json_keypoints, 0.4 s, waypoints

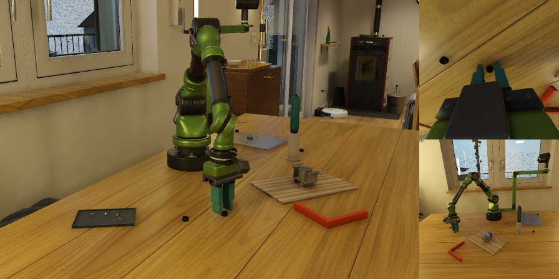R 270 -331 782, 0 0 -100, 37 93 0, 27. Camera 716 -1305 1244, -43 87 -26, 90 45 1
{"arm": {"points": [270.4, -330.9, 901.8, 261.7, -352.3, 781.8, 278.9, -309.1, 781.8]}}

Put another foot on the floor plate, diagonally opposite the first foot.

{"arm": {"points": [270.2, -330.6, 895.8, 261.9, -352.4, 775.8, 278.7, -309.0, 775.8]}}
